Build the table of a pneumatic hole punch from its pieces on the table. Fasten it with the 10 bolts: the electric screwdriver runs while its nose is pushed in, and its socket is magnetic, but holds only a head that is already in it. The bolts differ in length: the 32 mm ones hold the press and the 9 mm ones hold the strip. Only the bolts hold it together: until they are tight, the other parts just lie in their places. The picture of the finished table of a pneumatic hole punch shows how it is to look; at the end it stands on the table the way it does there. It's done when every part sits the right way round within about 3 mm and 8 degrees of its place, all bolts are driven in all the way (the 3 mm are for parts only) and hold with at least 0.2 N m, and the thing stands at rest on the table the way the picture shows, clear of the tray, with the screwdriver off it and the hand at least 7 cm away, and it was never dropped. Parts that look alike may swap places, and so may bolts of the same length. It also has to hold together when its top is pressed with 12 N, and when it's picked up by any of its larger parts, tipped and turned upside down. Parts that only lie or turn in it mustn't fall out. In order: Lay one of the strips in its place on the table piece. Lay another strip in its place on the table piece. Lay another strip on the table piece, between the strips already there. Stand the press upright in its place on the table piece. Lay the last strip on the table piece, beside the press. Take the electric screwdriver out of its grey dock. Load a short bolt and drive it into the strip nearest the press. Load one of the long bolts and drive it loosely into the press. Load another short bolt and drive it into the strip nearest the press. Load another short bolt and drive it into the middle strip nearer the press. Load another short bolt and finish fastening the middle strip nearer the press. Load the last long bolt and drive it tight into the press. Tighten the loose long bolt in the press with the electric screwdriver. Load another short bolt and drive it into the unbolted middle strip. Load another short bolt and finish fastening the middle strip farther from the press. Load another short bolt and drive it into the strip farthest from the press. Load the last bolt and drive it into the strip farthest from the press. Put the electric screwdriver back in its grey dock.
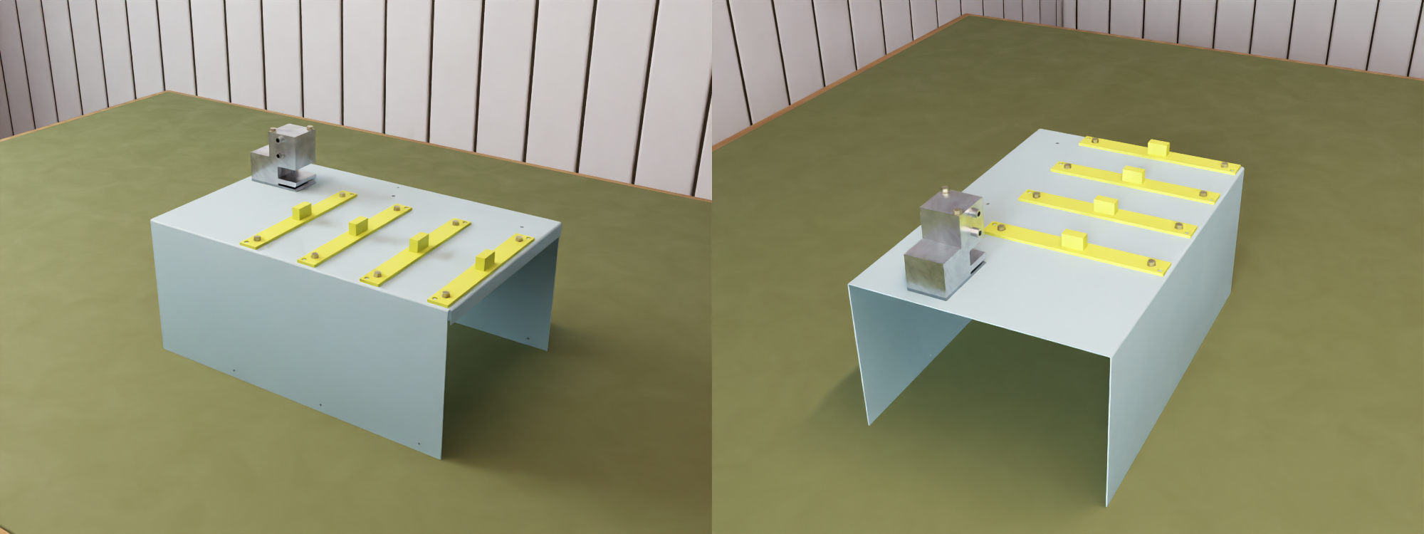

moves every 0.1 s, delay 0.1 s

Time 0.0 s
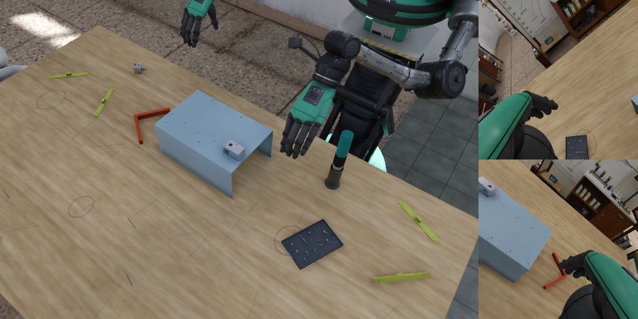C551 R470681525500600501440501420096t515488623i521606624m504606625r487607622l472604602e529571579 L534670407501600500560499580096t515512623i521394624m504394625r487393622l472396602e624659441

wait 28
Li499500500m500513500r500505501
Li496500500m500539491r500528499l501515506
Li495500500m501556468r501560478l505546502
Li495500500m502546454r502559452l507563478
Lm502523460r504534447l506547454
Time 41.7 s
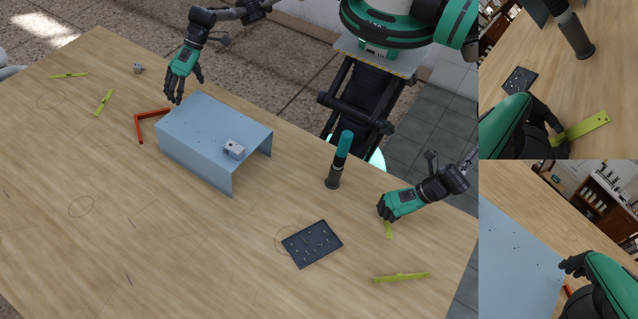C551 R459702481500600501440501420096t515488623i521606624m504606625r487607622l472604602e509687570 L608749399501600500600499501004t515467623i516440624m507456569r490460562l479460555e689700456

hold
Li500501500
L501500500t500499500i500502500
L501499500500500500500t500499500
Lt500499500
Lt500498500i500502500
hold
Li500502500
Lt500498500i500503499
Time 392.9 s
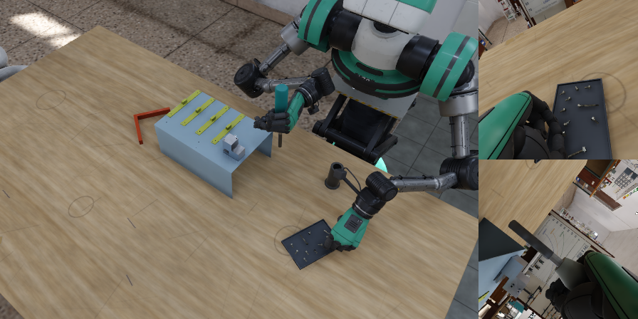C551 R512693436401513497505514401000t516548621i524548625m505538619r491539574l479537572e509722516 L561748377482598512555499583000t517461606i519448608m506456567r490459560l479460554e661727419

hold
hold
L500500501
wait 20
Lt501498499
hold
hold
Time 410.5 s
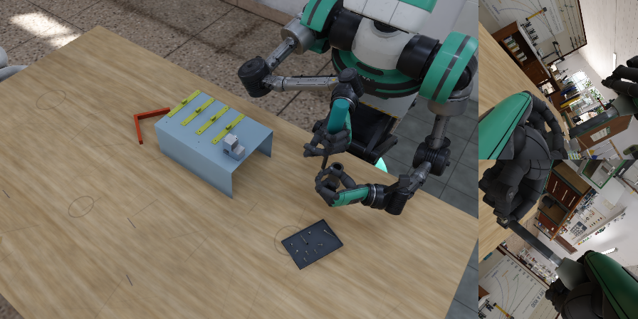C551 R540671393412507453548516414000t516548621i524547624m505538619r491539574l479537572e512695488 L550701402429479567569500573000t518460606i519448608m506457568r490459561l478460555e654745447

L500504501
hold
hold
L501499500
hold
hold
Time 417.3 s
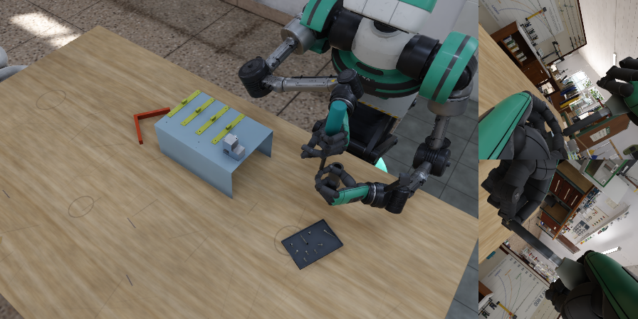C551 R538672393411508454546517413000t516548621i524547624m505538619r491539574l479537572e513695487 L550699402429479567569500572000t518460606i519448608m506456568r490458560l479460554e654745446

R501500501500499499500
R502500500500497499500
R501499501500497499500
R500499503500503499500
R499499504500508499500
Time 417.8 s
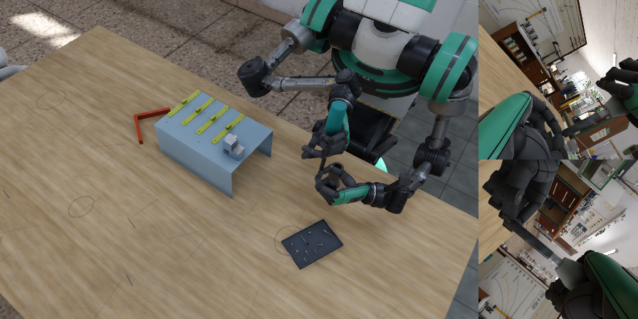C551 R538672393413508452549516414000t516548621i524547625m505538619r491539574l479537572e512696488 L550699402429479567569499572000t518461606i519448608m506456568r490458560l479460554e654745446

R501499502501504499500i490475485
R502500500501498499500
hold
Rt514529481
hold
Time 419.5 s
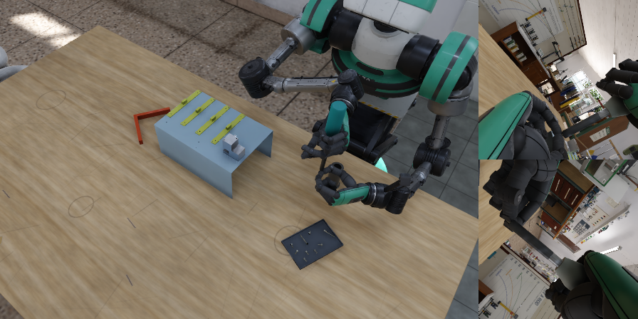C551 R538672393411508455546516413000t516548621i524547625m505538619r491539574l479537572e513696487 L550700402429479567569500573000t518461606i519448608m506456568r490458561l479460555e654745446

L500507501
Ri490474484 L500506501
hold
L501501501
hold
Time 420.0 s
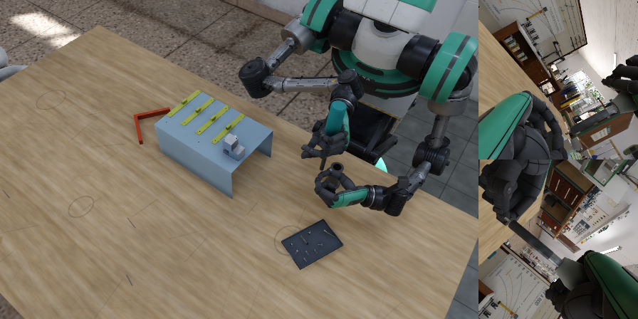C551 R538672393411508455546516413000t516548621i524547625m505538619r491539574l479537572e513696487 L550703402429479567569499573000t517460606i519449607m506456568r490458561l479460555e654746448

hold
hold
hold
hold
hold
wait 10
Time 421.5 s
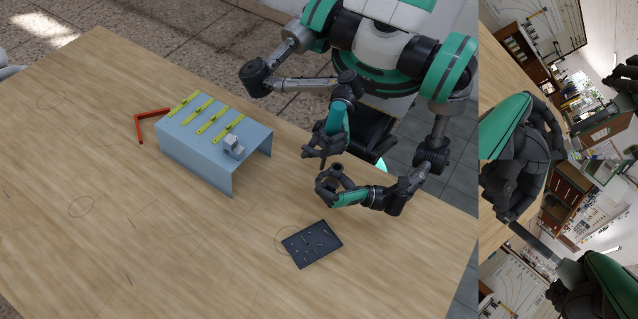C551 R538672393411508455546516413000t516548621i524547625m505538619r491539574l479537572e513696487 L550703403429479567569500573000t517460606i519449607m506456568r490458561l479460555e654746448

hold
hold
hold
hold
hold
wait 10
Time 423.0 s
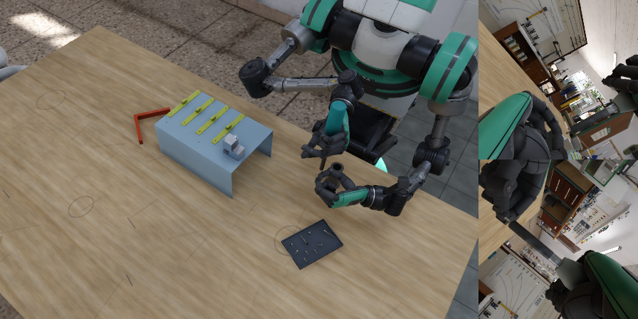C551 R538672393411508455546516413000t516548621i524547625m505538619r491539574l479537572e513696487 L550703403429479567569500573000t517460606i519449607m506456568r490458561l479460555e654746448

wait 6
Lm500500501
L500500500t501500500i500499500m500500502r500501501l500501501
Lt500501500i499497500m500501504r500500502l500500502
L500501501t500505500i499492500m500501504l500500503
L500501501t500505500m500501503r500500502l500500502
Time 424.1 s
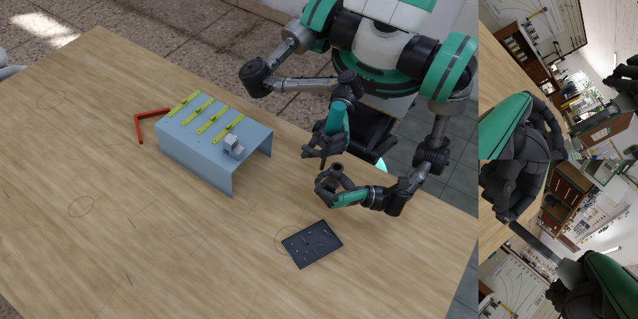C551 R538672393411508455546516413000t516548621i524547625m505538619r491539574l479537572e513696487 L550703402429479567569499572000t518460606i519448607m506456570r490459562l479460556e654746448

L500501501m500500502r499500502l500500502
L501501500
L503503498r500500502l500501501
R500498501500499500500 L506504495
R497496502503496499500 L511504491r500501501
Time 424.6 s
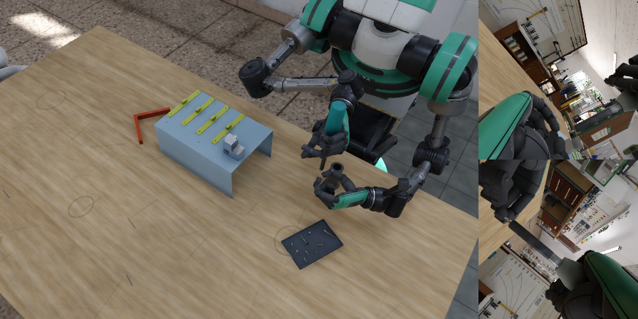C551 R538672393411508455546516413000t516548621i524547625m505538619r491539574l479537572e513696487 L551704402429479567569500572001t518465606i518441607m506457574r490459565l478461559e654746448

R492494504506492499500e487494511 L514504488499500499500l501500500
R485492508508489498500 L511504490497500496500
R479492511509486498500 L506506494493499492500
R474494512509486498500 L505510495488499486500
R472496513509488498500 L505514493484498480500
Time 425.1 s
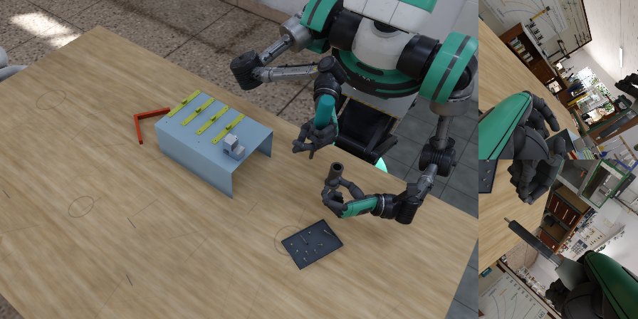C551 R532670396421515441561525425000t516548621i524547625m505538619r491539574l479537572e506694494 L555708397427489568568499573002t518465606i518441607m506457574r490460566l479461559e657745445

R466499515509489498500 L506517490482498476500
R462501516508489498500 L506518490482497476500
R461502515507490499500 L505516492483498478500
R464502514506492499500 L503514493485498481500
R465502514505493499500 L504515493484498480500
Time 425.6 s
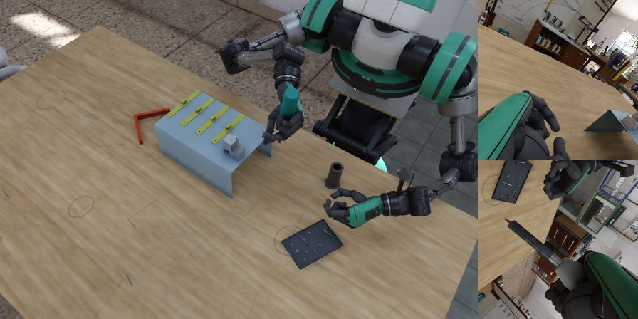C551 R515671403433524430574534442000t516548621i524547625m505538619r491539574l479537572e497693511 L558719393430538561565496576002t518465606i518441607m506457574r490460566l479461559e668737433

R463503515505493498500 L505518493483498478500
R461504516506493498500 L505516493484498479500
R460503516506493499500 L503515493485498481500
R464503514505494499500 L502516492484498480500
R469504513504495499500 L502518491483498477500
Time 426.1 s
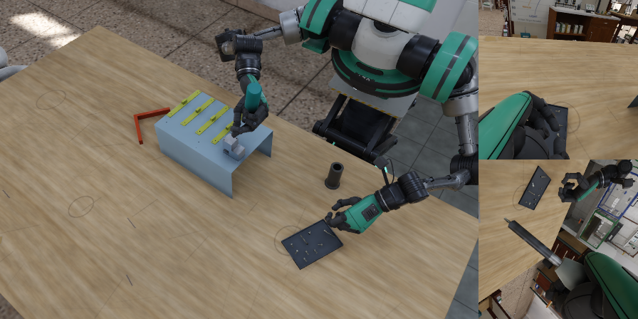C551 R496673411443532424581537455000t516548621i524547625m505538619r491539574l479537572e493692525 L560730388449575542560496580002t518465606i518441607m506457574r490460566l479461559e670729424

R470512511504495499500 L502519492482497476500
R468518511504495499500 L502519493482497477500
R473523510504496499500 L502515496486498482500
R481522509503497500500 L502510497490499488500
R487527508503498500500 L501505499495500493500
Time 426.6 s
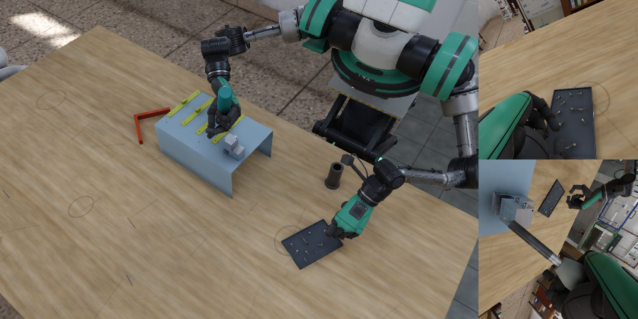C551 R481682417450537421585538464000t516548621i524547625m505538619r491539574l479537572e492693532 L562740383479597516556498583002t518465606i518441607m506457574r490460566l479461559e665724417

R489530508502498500500e500506516 L501501500
R493527506
R497518502
R501508500
hold
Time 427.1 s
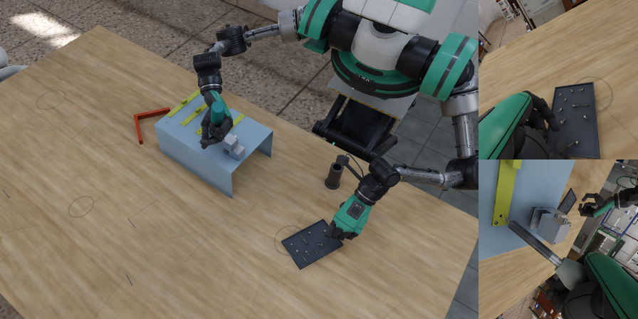C551 R477695419452538421586539467000t516548621i524547625m505538619r491539574l479537572e492697539 L562741383483598513556498583002t518465606i518441607m506457574r490460566l479461559e664724416

R501499501
hold
hold
hold
hold
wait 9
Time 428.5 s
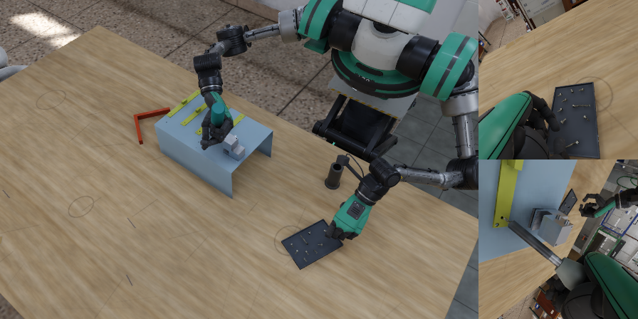C551 R477695419452538421586539467000t516548621i524547625m505538619r491539574l479537572e493697539 L562741383483598513556498583002t518465606i518441607m506457574r490460566l479461559e664724416

hold
hold
hold
hold
hold
Rt514529482
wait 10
R500500501
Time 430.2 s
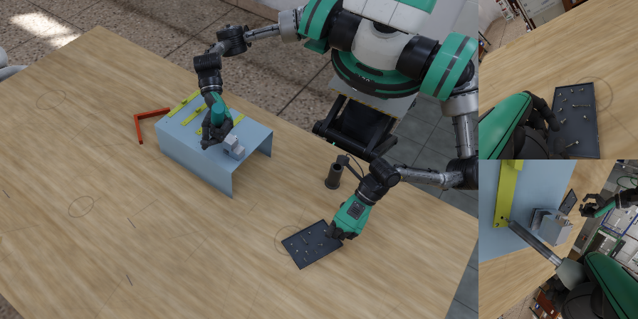C551 R477695419452538421586539467000t516548621i524547625m505538619r491539574l479537572e493697539 L562741383483598513556498583002t518465606i518441607m506457574r490460566l479461559e664724416

R500501501
R500502501
R500501500
R500500500
R501500499
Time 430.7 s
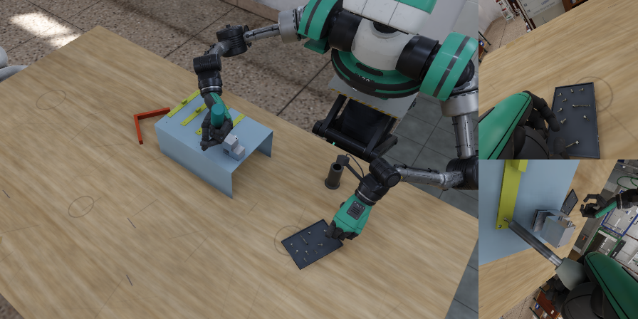C551 R477696419452538421586539467000t516548621i524547625m505538619r491539574l479537572e493697539 L562741383483598513556498583002t518465606i518441607m506457574r490460566l479461559e664724416

hold
R502499500
R501498500
R500498500
R501499500
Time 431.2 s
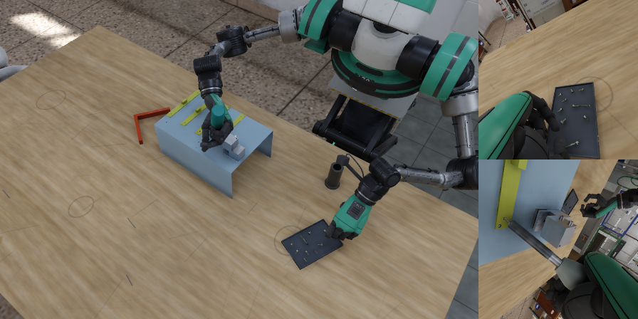C551 R477697419452538421586539467000t516548621i524547624m505538619r491539574l479537572e493698539 L562741383483598513556498583002t518465606i518441607m506457574r490460566l479461559e664724416

R502499500t514529481
R501499500
R499498500
R499495503496500498500
R499492507491500497500
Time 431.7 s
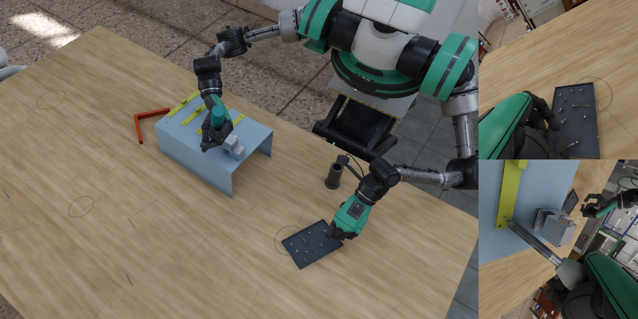C551 R477697418452538421586539467000t516548621i524547624m505538619r491539574l479537572e493698538 L562741383483598513556498583002t518465606i518441607m506457574r490460566l479461559e664724416

R498492512487500497500
R497492515486500497500
R497492516486500497500
R497493514486500497500
R498493513487500497500
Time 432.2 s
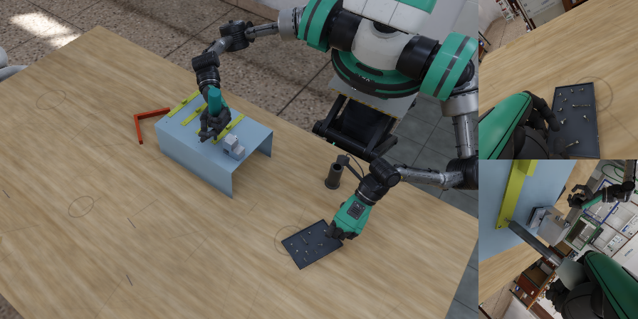C551 R476692424453522414587527460000t516548621i524547625m505538619r491539574l479537572e495700550 L562741383483598513556498583002t518465606i518441607m506457574r490460566l479461559e664724416

R499494512489500497500
R499496509493500498500
R500499505497500499500
hold
hold
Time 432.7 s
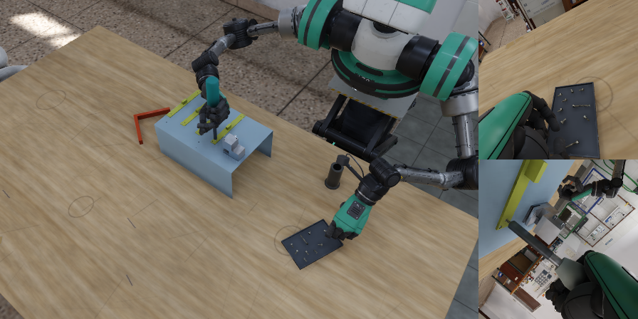C551 R475690429454509412588517456000t516548621i524547624m505538619r491539574l479537572e498703558 L562741383483598513556498583002t518465606i518441607m506457574r490460566l479461559e664724416

hold
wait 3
R500500501
R500502501
R501504501
R501505501
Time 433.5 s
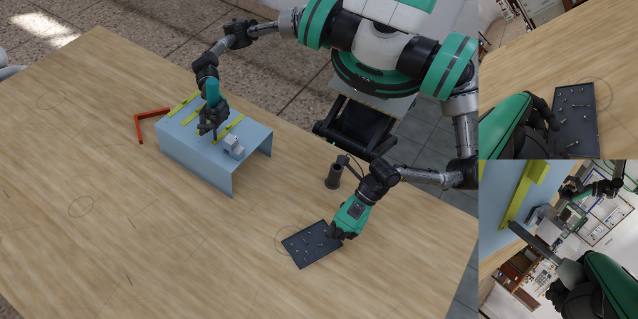C551 R475691429454509412588517455000t516548621i524547624m505538619r490539574l479537572e498703558 L562741383483598513556498583002t518465606i518441607m506457574r490460566l479461559e664724416

R501507501
hold
R500504501
hold
R500504501
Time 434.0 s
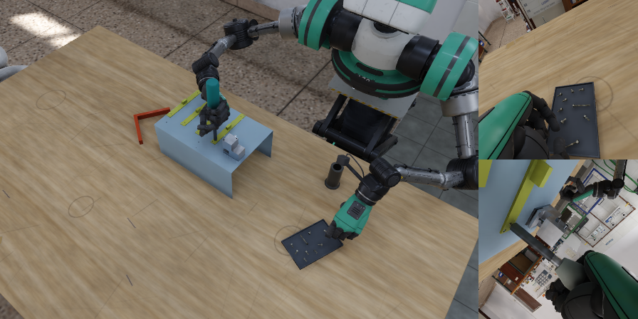C551 R475691429454509412588517456000t516548621i524547624m505538619r490539574l478537571e498703558 L563741383483598513556498583002t518465606i518441607m506457574r490460566l479461559e664724416

hold
R501505501
hold
hold
hold
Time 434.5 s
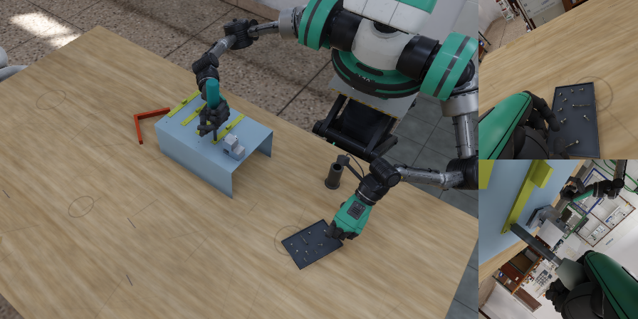C551 R475692429454509412588517455000t516548621i524547624m505538619r490539574l478537571e498703558 L563741383483598513556498583002t518465606i518441607m506457574r490460566l479461559e664724416

hold
R501505501
hold
hold
hold
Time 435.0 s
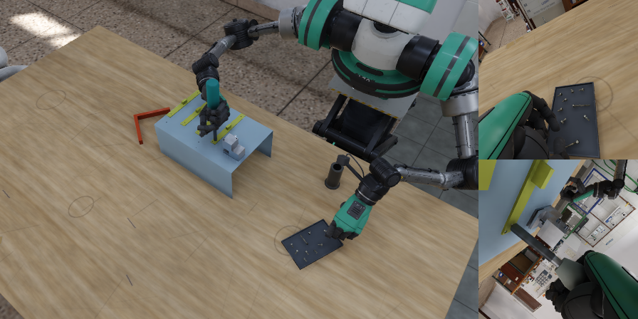C551 R475692429454509412588517455000t516548621i524547624m505538619r490539574l478537571e498703558 L563741383483598513556498583002t518465606i518441607m506457574r490460566l479461559e664724416

hold
R500505501
hold
hold
hold
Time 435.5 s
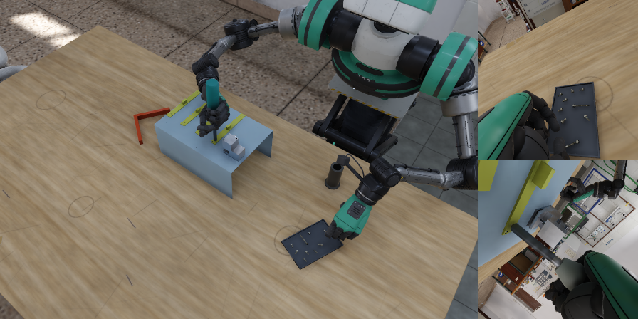C551 R475692429454509412588517456000t516549621i524547624m505538619r490539574l478537571e498704558 L563741383483598513556499583002t518465606i518441607m506457574r490460566l479461559e664724416

R501505501
hold
hold
hold
hold
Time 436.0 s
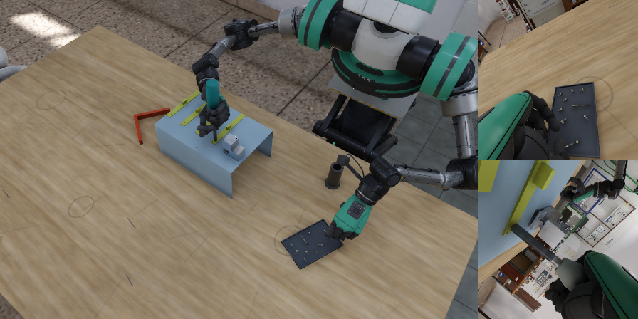C551 R475692429454509412588517455000t516549621i524547624m505538619r490539574l478537571e498704558 L563741383483598513556498583002t518465606i518441607m506457574r490460566l479461559e664724416

R501505501
hold
hold
hold
R501505501
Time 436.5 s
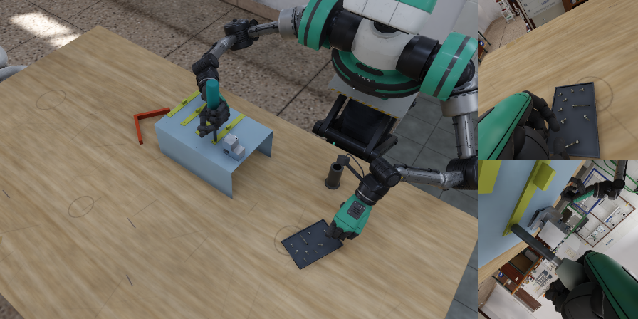C551 R475692429454509412588517456000t516549621i524547624m505538619r490539574l478537571e498704558 L563741383483598513556498583002t518465606i518441607m506457574r490460566l479461559e664724416

hold
hold
Rl501502488
hold
hold
